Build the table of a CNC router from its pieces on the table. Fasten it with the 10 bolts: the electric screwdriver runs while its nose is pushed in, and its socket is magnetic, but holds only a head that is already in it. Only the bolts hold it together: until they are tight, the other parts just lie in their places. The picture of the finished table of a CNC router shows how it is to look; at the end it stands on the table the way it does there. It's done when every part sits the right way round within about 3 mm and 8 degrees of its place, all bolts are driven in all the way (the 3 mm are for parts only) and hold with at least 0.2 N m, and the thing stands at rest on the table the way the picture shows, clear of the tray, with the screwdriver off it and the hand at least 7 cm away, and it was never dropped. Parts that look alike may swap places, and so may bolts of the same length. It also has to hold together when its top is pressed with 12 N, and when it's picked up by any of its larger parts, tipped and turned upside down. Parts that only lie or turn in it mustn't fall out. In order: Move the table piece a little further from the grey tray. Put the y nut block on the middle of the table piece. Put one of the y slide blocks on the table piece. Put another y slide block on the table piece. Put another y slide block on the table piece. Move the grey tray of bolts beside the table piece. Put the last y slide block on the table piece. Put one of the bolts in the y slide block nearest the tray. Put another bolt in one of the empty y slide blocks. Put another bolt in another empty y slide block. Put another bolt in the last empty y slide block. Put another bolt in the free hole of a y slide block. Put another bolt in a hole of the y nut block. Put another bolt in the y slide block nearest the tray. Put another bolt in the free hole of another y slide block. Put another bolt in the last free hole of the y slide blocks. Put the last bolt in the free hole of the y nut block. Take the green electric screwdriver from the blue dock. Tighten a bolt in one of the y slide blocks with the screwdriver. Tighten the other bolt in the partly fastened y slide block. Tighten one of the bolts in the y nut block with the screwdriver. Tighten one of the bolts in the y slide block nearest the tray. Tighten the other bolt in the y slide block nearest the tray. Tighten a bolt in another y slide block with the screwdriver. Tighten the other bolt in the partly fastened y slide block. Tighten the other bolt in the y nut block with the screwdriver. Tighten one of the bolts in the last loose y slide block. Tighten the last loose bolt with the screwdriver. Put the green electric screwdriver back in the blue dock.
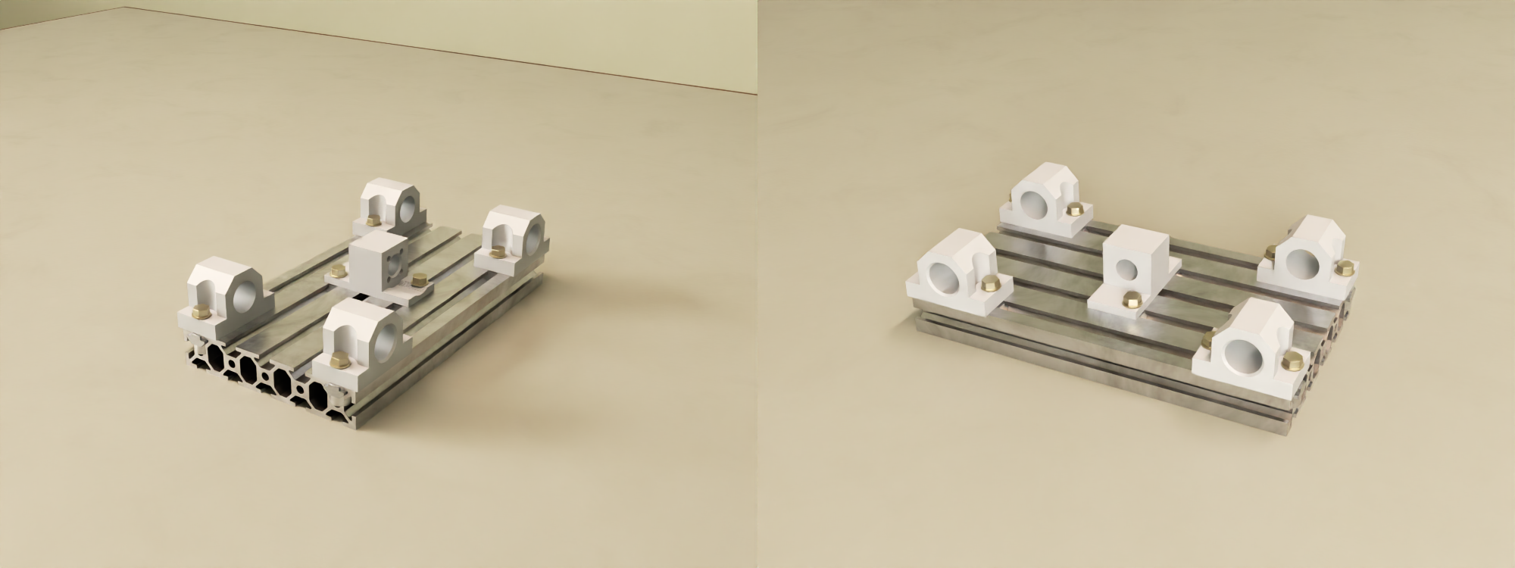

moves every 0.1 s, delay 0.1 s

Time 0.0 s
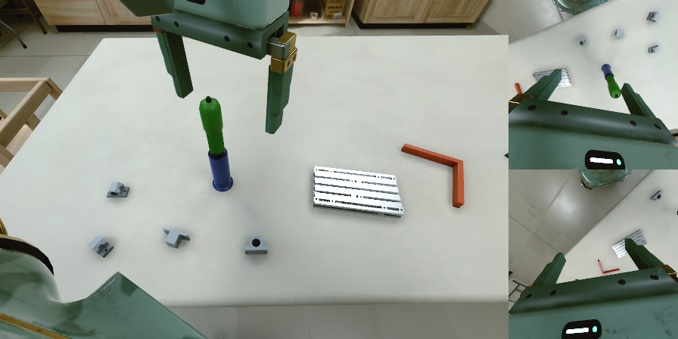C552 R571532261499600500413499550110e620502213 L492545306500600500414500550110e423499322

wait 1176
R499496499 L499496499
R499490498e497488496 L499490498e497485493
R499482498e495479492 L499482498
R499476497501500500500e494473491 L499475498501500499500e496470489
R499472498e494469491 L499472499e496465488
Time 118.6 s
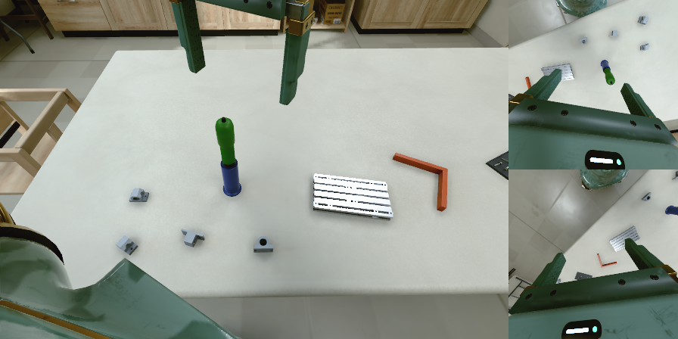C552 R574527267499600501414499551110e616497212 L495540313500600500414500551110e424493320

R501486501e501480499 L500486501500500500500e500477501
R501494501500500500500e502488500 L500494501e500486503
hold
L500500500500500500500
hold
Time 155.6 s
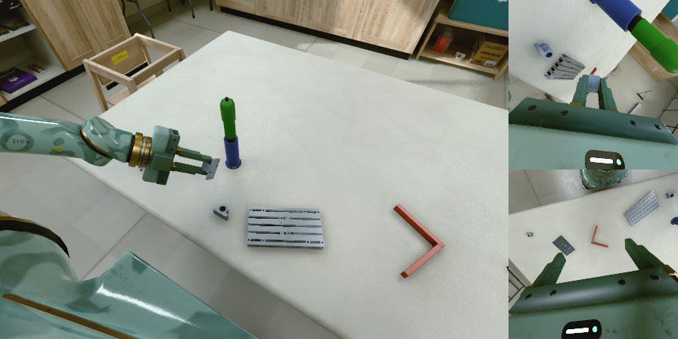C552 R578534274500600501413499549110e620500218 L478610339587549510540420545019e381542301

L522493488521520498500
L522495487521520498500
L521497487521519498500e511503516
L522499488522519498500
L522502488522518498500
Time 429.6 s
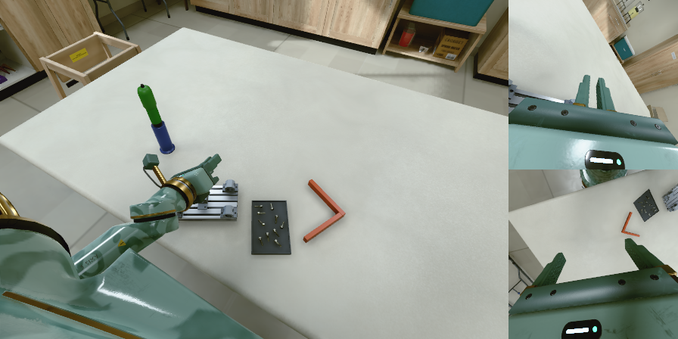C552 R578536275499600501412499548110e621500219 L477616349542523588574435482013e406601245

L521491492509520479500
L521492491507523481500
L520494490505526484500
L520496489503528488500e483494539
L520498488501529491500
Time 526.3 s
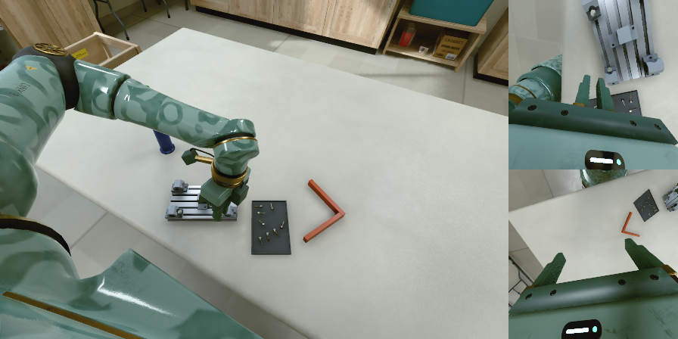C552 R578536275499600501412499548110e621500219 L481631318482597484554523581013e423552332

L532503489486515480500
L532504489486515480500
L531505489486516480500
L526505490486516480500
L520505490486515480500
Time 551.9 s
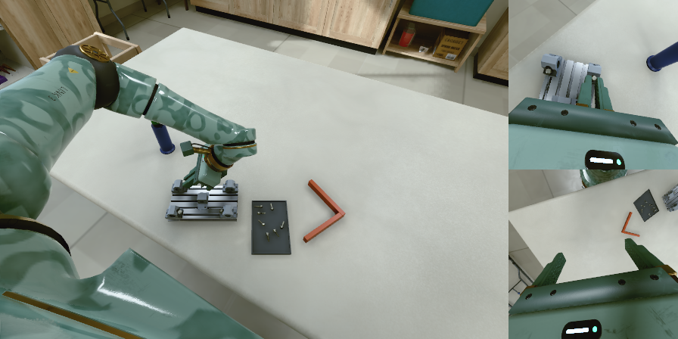C552 R578536275499600501412499548110e621500219 L452638346431573499498499600008e435554335

L498503499
L499503499
hold
L500501499
hold
L500502500
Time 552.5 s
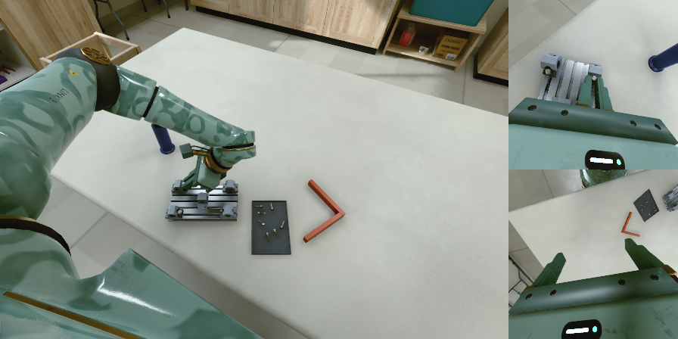C552 R578536275499600501412499548110e621500219 L452639345431573499498499600008e435554334

hold
L500500500
hold
hold
hold
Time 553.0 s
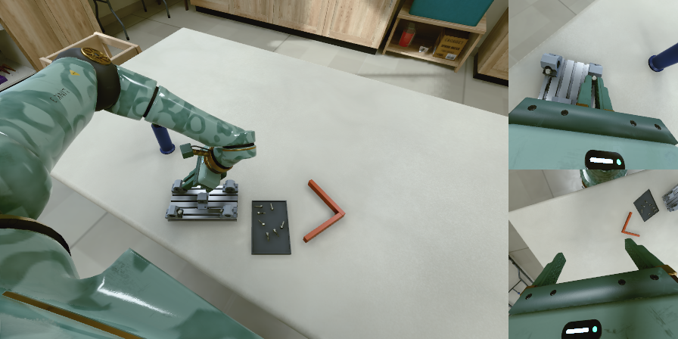C552 R578536275499600501412499548110e621500219 L452639345431573499498499600008e435554334

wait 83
L500500500
hold
hold
hold
L500501501
hold
L499501500
hold
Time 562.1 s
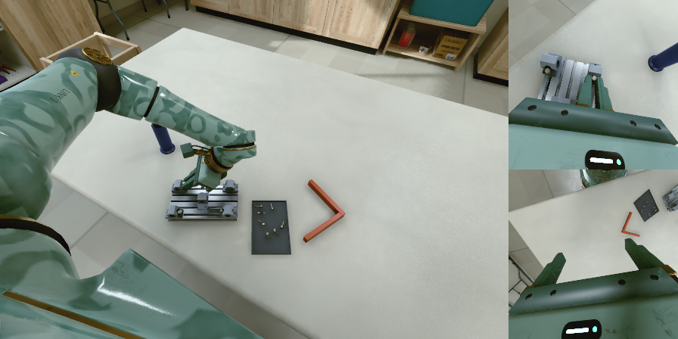C552 R578536275499600501412499548110e621500219 L452639346431572499498499600008e435555334

L499501499
hold
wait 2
L500500500
hold
hold
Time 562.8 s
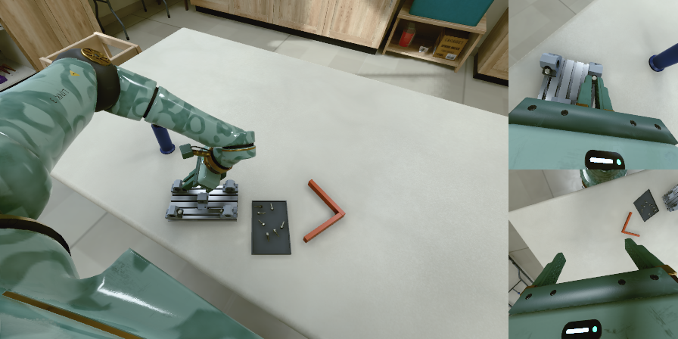C552 R578536275499600501412499548110e621500219 L452640345431573499498499600008e435555334

L500500500
L500501500
L500501499
L500501499
hold
hold
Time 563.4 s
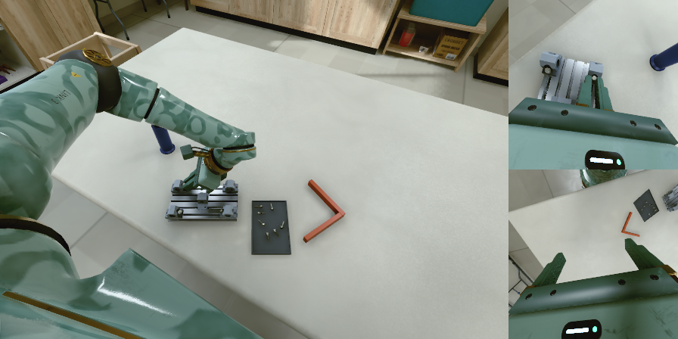C552 R578536275499600501412499548110e621500219 L452640345431573499498499600008e435555334

L499500500
L499501500
hold
L500502499
L500502499
L500502499
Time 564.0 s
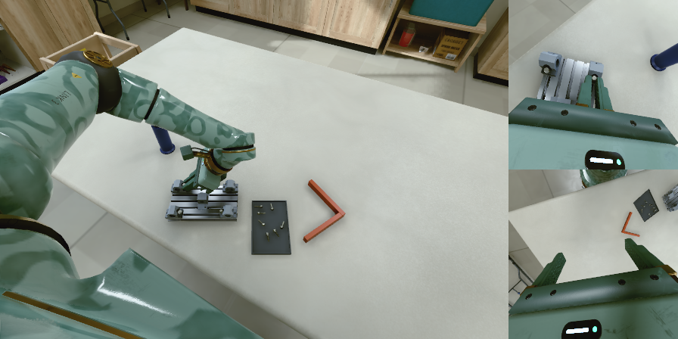C552 R578536275499600501412499548110e621500219 L452641345431573499498499600008e435556334

hold
hold
L499500500
hold
hold
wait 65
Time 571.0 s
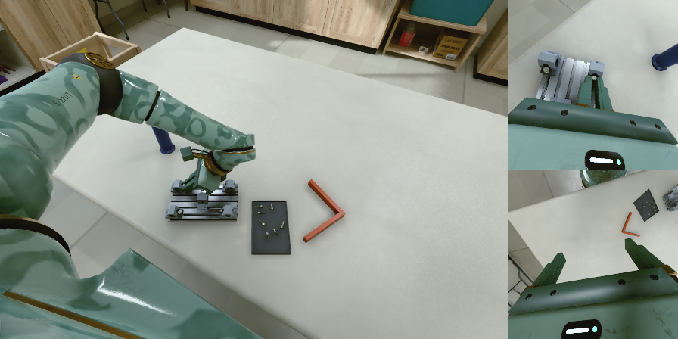C552 R578536275499600501412499548110e621500219 L452642345431573499498499600008e435556334

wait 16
L501499499
hold
hold
hold
hold
L500500500
hold
hold
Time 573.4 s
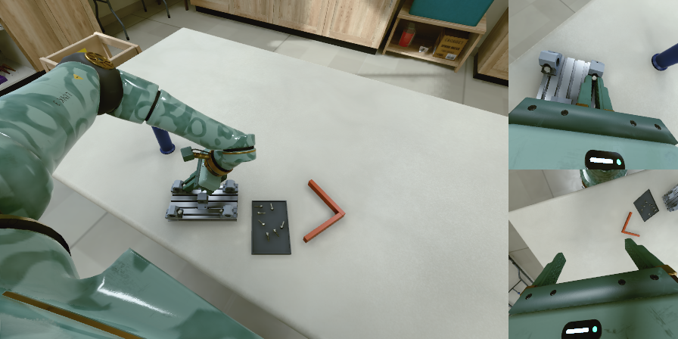C552 R578536275499600501412499548110e621500219 L452642345431573499498499600008e435556334

hold
L500499500
hold
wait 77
L500500500500500500515
L500500500500500500509
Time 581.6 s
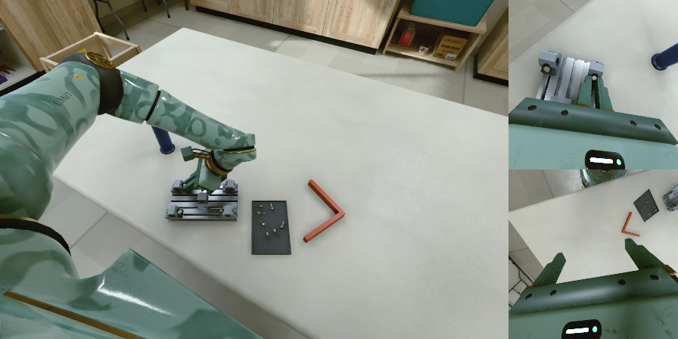C552 R578536275499600501412499548110e621500219 L452642345431573499498499600013e435556334

hold
hold
hold
hold
hold
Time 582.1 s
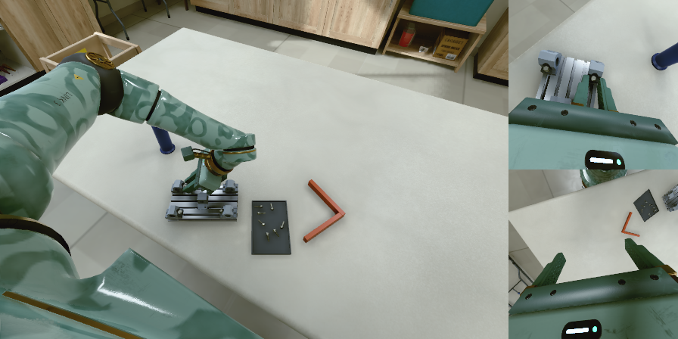C552 R578536275499600501412499548110e621500219 L452642345431573499498499600017e436556334

hold
hold
hold
hold
hold
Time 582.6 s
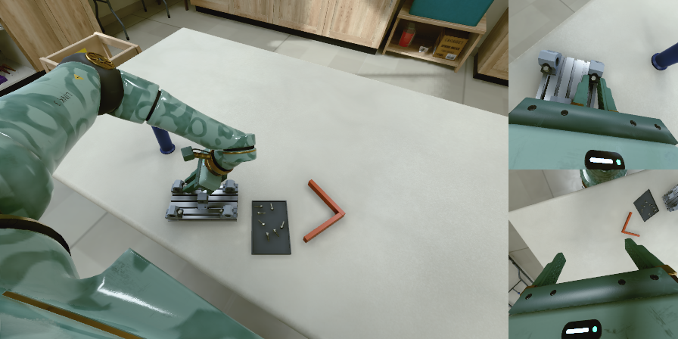C552 R578536275499600501412499548110e621500219 L452642345431573499498499600017e436556334

hold
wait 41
L500497499
L503490499
L506484499499502498500
L509483499495506494500
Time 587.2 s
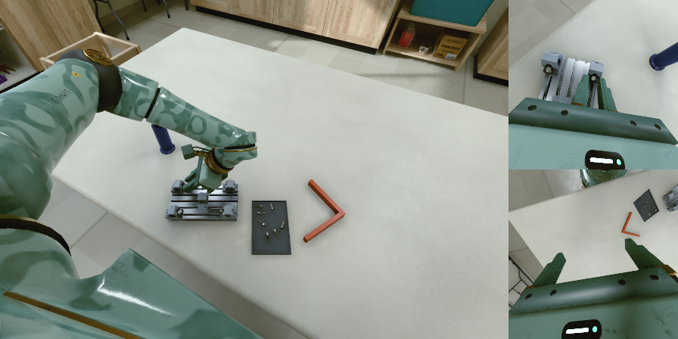C552 R578536275499600501412499548110e621500219 L453639345432573499498499600017e435555334

L513486497490511489500
L519491492487515485500
L525492487485517483496
L532491480484518482500
L537490476484518482500
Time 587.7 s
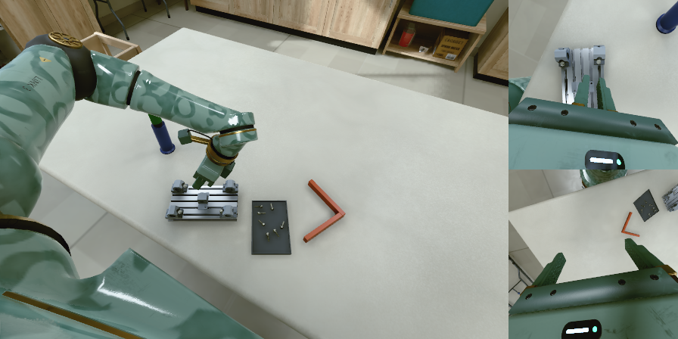C552 R578536275499600501412499548110e621500219 L464633341452588497526517595013e429549334

L537492476485518482500
L536495477485518482500
L536498477484518482500
L535500476483518482500
L534501476484518481500
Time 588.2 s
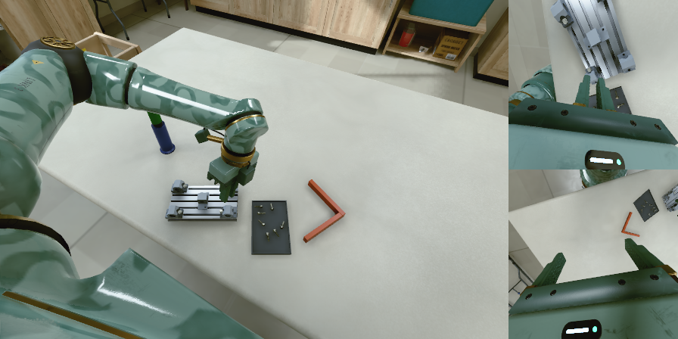C552 R578536275499600501412499548110e621500219 L484630329481596482563526573013e427551333

L533503477484518481500
L532506477484518482500
L531507478484518482500
L527506481484518481500
L520506485484517482500
